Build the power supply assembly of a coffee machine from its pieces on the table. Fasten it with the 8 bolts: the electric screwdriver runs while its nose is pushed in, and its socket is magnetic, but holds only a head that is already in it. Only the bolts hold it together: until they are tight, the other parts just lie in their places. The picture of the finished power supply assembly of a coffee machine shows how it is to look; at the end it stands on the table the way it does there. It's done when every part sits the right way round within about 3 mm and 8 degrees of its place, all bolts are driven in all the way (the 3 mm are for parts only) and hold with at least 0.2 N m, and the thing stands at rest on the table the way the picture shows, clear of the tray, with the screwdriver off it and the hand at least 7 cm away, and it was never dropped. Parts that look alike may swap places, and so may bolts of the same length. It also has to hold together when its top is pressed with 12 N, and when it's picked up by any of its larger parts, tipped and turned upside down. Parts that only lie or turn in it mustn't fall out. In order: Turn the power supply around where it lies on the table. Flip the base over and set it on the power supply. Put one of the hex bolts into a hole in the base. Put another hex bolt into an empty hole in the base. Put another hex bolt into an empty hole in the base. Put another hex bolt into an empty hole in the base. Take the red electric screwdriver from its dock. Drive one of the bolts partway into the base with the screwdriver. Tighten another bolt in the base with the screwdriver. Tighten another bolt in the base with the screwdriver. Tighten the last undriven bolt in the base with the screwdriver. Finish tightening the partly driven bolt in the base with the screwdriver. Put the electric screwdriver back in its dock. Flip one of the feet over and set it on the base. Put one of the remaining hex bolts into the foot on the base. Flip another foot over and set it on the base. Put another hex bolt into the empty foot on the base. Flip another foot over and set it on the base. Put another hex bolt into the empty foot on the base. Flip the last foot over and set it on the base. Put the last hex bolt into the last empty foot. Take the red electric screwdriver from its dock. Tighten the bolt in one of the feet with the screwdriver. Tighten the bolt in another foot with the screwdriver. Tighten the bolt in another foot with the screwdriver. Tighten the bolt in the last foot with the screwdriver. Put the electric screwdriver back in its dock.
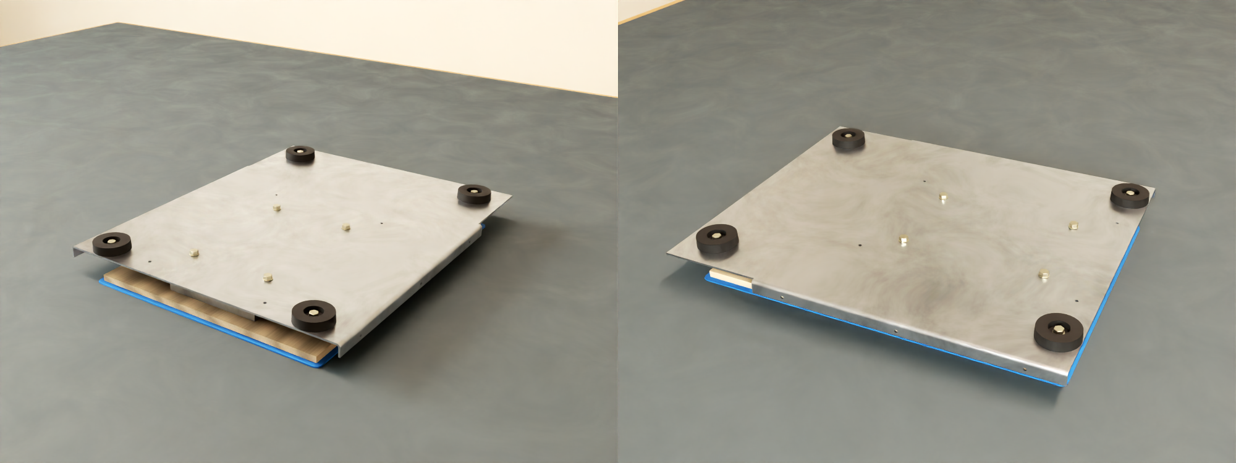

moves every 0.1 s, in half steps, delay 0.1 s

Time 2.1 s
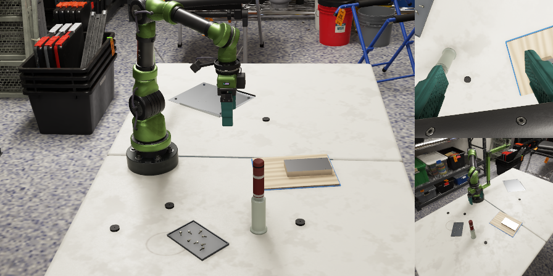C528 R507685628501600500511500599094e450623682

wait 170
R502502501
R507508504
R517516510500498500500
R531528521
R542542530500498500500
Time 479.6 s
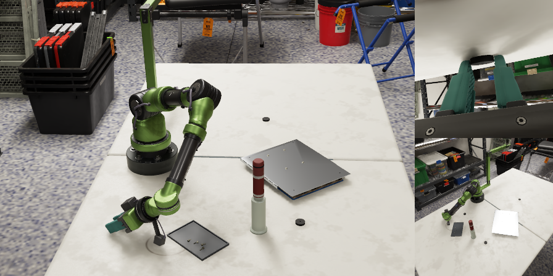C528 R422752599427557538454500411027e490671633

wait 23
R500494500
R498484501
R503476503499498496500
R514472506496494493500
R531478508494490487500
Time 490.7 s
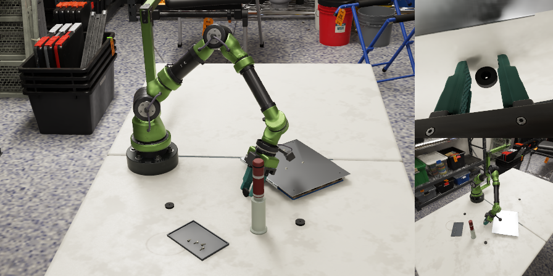C528 R519753635462589477552500414034e501648689

hold
R500500500500500500496
hold
R500500500500500500496
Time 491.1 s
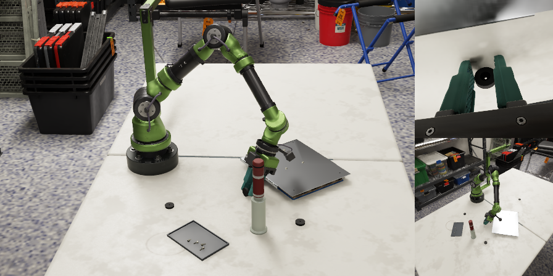C528 R519753635462589477552500414027e501648689

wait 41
R500498500
R500490500
R500478500
R504466505505502496500
R510458512510502491500
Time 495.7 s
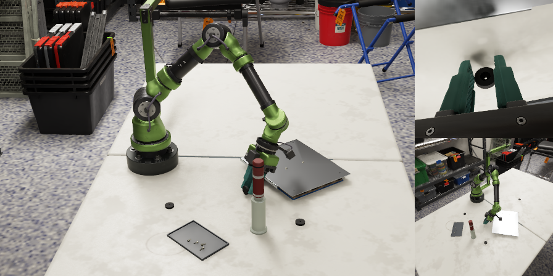C528 R519750635462590477552500414027e500647689

R514458521516504483500
R518464528523506477500
R519466530527506476500
R519466530526506474500
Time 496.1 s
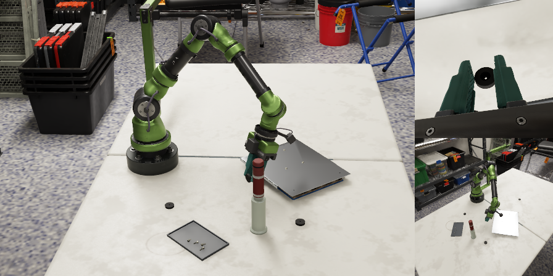C528 R523742639473596489549504413027e491639686

R521468530524504473500
R520468528524504473500
R520466528524504473500
R520464528524502473500
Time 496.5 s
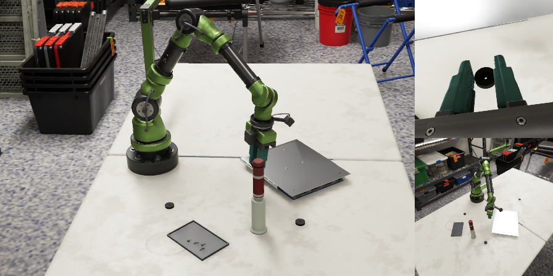C528 R527734646493599508548510413027e481633682

R521466530523502471500
R521468530521502471500
R525472537522500473500
R529478546524498473500
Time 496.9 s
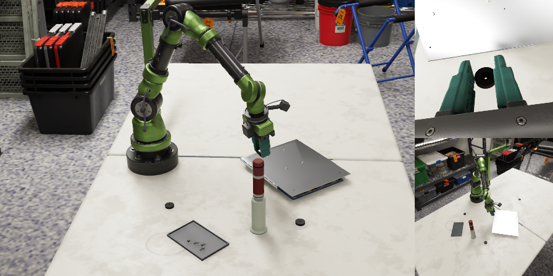C528 R532726652515596524549514414027e473629680

R532488554525496472500
R533496557524496473500
R533498559524496473500
R534496561523496471500
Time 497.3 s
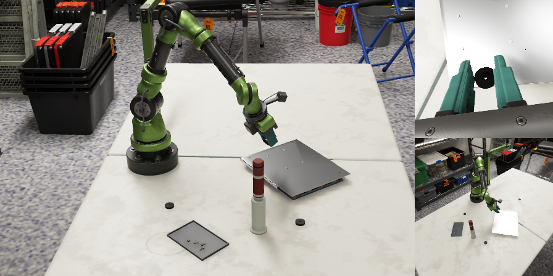C528 R539723663534585541555518418027e470628679

R536494563521496471500
R538494562519496470500
R541496563518498468500
R541502563516500469500
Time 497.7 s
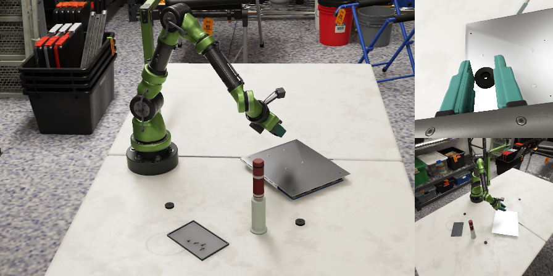C528 R547722677550568554561517423027e472629678

R536516561513502472500
R533532559510504475500
R533548559506506478500
R531558560500508479500
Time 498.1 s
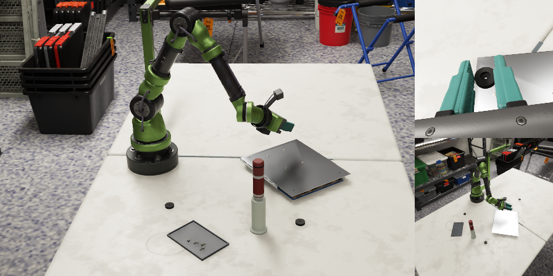C528 R555726690563550559563511423027e480633676

R525552551497508482500
R518542541496506485500
R511536524
R505532509499502496500
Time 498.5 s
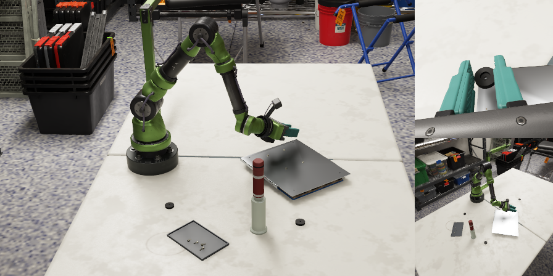C528 R561737702572541555560501420027e492641677

R503526503
R502518501
R501512502
R501508502
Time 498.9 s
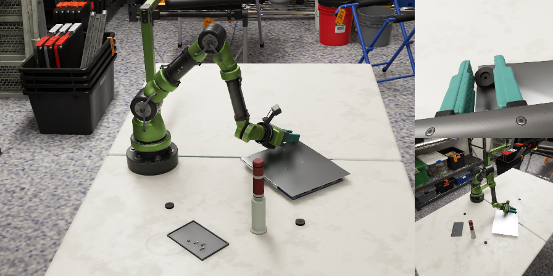C528 R562743703574540554559500419027e497646677

hold
hold
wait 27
R499502498
R501504498
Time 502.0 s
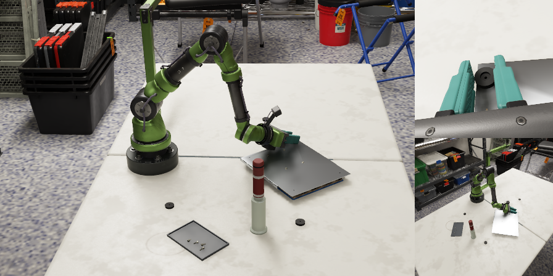C528 R562744703574540554559500420027e498646677

R501504498
hold
hold
hold
hold
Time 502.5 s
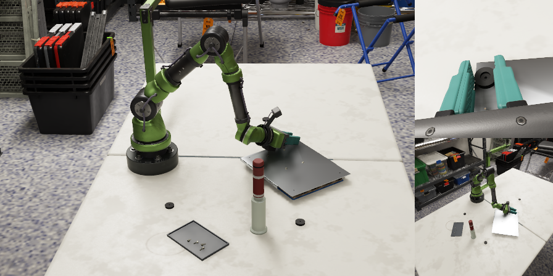C528 R562745703574540554559500420027e499647677

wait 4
R500502500500500500514
R500502500500500500511
hold
R502500499
hold
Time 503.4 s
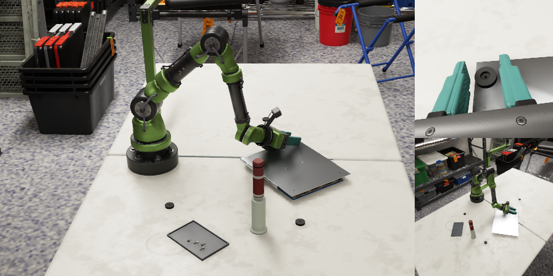C528 R562745703574540554559500420038e499647677

R500500500
hold
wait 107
R500494500
R498484501
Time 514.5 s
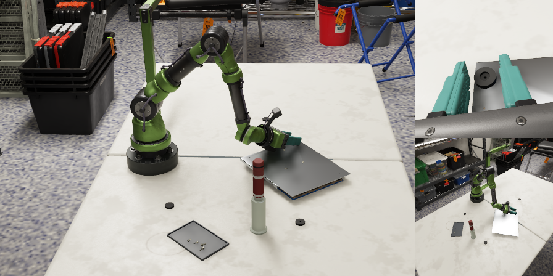C528 R562745703574540554559500420038e499647677

R493470498
R488456493
R479454483504502505500
R466466476511504511500
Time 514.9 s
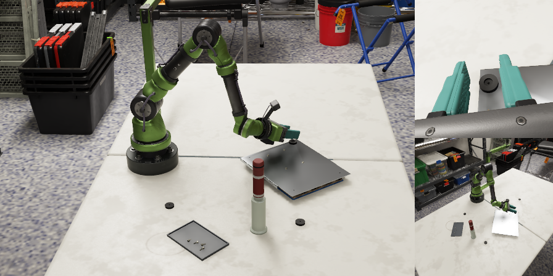C528 R560737702574540554559501419038e493642677

R454480467517506516500
R443486460522508519500
R440490455525510522500
R436494458525510524500
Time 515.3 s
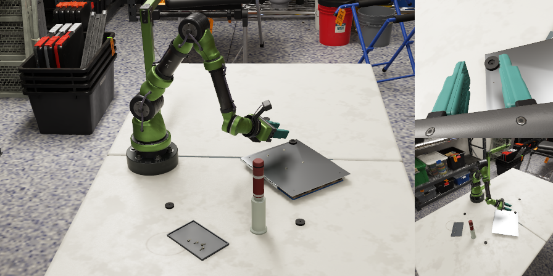C528 R549732694572542556553519418038e484636675

R437496459523510523500
R443496458523512523500
R446496457525514522500
R448496454525514522500
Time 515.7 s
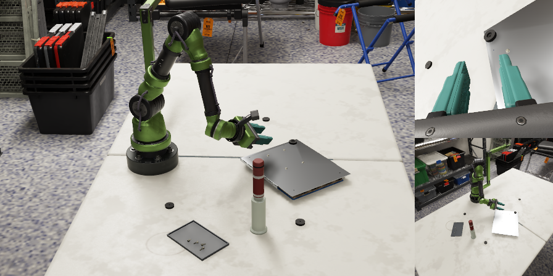C528 R535731684569543558540543419038e478633670

R450496446523516523500
R455500436522516521500
R458502431520516521500
R457504427519516524500
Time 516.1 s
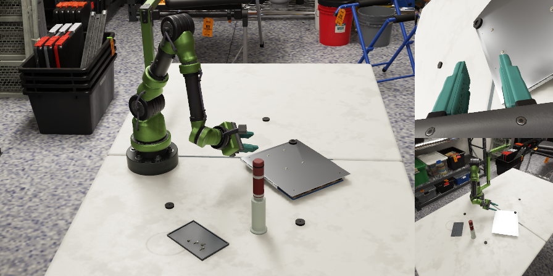C528 R524731671569544557522562425038e473633665

R454506426520514526496
R454506424520512528500
R452506424516512529500
R446504424514510529500
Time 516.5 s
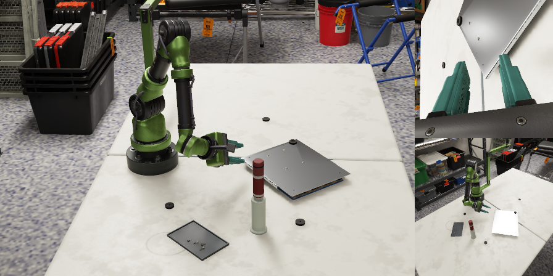C528 R514732655566549557500576434038e471634659

R442502425513506532496
R444504426510504535496
R449506429508504535500
R456506431505504534500
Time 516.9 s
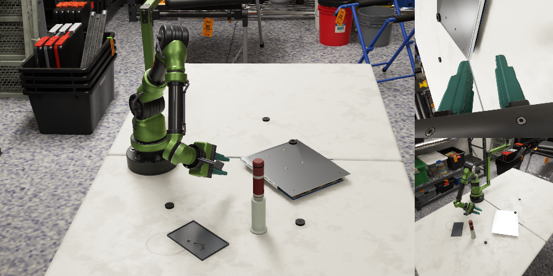C528 R501732638556559559478579442030e470637653

R459504437503502534500
R461502440501502535500
R467504441499500535500
R477508440498498536500
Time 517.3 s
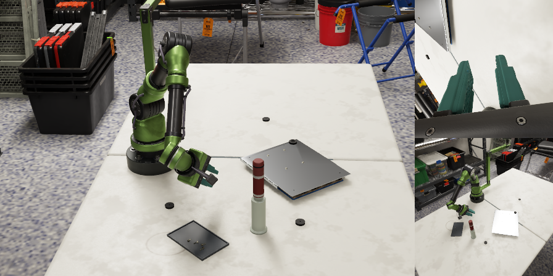C528 R492733624539570559456571445030e473640649

R485512438497498534500
R488516435495498535500
R490518434493498535500
R494516435491498534500
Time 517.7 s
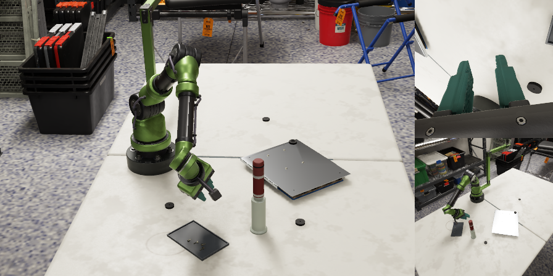C528 R488736610518579558440556443030e478648643

R494516435488500532500
R495518437488502532500
R495518437486504533500
R493516438484504531500
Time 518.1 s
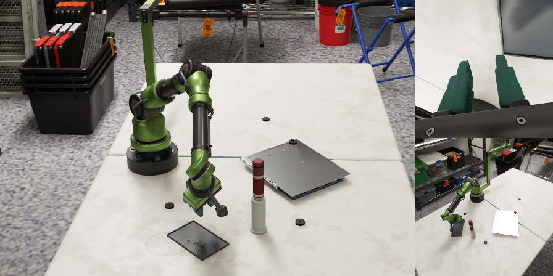C528 R487740596497585552428534440030e484658638

R494514440483506530500
R494514441483508530500
R494518450484506525500
R495524460488504518500
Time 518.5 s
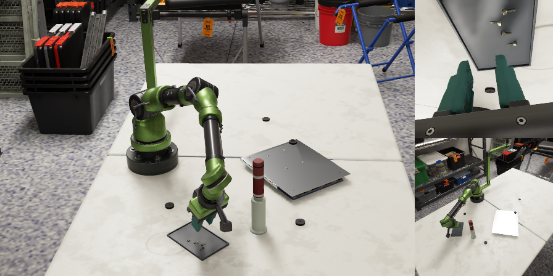C528 R485743582478588542420509441030e488669633

R497528476493504510500
R497528490495502505500
R499520498
hold
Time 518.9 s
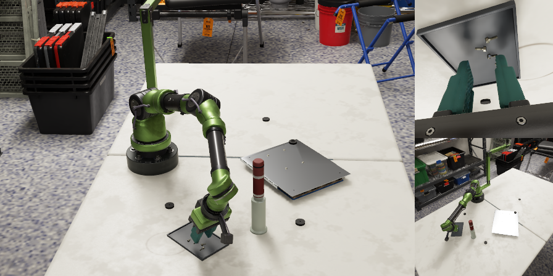C528 R484749578473588539418500443030e489677630

hold
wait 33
R500502500500500500497
R500506500
R499510498500502500500
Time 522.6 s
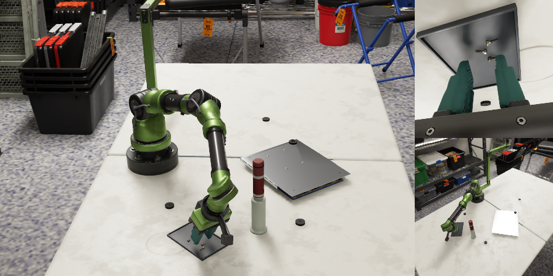C528 R484749578473588539418500442030e489677630

R501512498
R502512499500500500497
R502510499
R502506499500500500496
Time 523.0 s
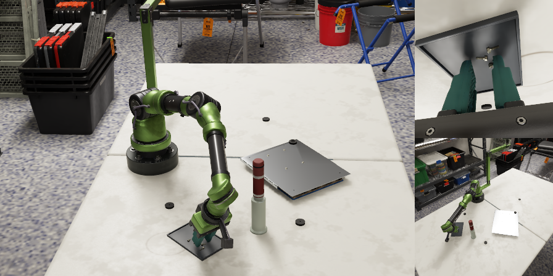C528 R484752578473588539418500443024e489679630

hold
hold
R500502500500500500497
hold
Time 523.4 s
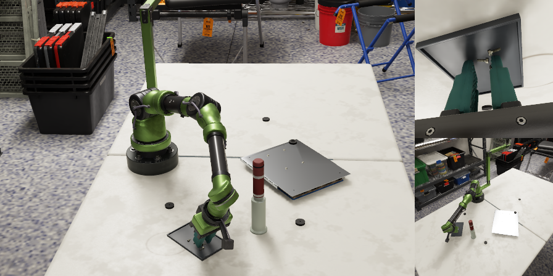C528 R485752578473588539418500443020e489679629

R498504499500500500497
hold
R500504500500500500497
hold
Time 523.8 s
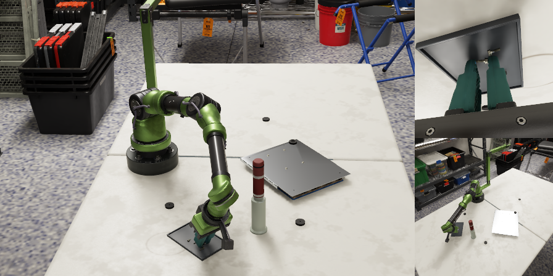C528 R485752578473588539418500443014e489679629

R500504500499500498497
hold
hold
hold
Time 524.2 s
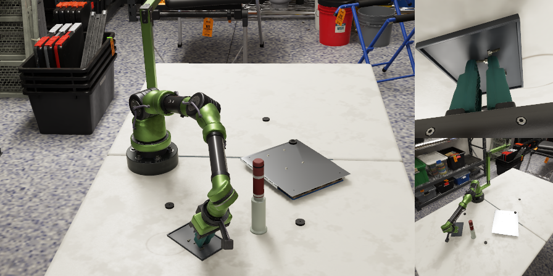C528 R485752578473588539418500443013e489679629

hold
hold
hold
hold
hold
R500502500500500500500
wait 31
R500502500500500500497
R500496500500500500497
R500484500500500500505
R501464502500494500500
R502448506500486500500
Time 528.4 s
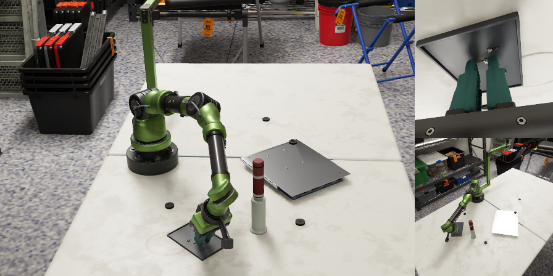C528 R485751578473588539418500443013e489678630

R501438512500476500500
R505434517500468500500
R505432519500464500500
R506432521501464502500
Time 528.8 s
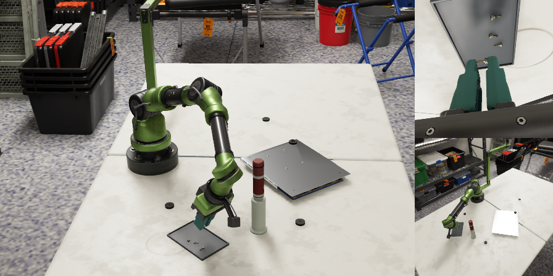C528 R485738580468589533429500430012e491669636

R508434521501464502500
R511434516502464499500
R513432515502464499500
R513434517501464502500
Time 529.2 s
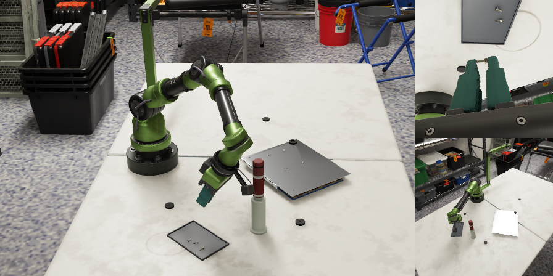C528 R487723584459589523451500413012e492657646

R511438518501464502500
R509440516500466500500
R510452520500470500500
R511470526500472500500e483466536
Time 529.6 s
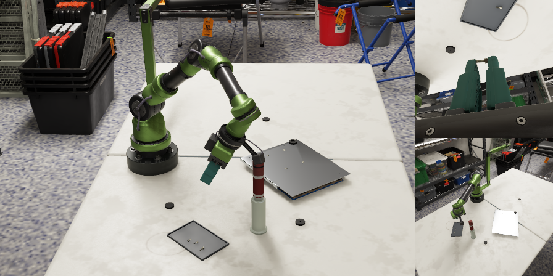C528 R490708588455588510477500403012e490648655

R517486537500472500500
R525494551500468500500
R529498558502466501500
R529500560502464499500
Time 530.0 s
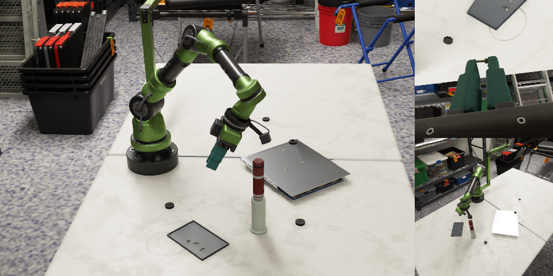C528 R494704596453588499500499400012e487640666

R531500558500464500500
R535502557500464500500
R533506551500468500500
R524508541500474500500
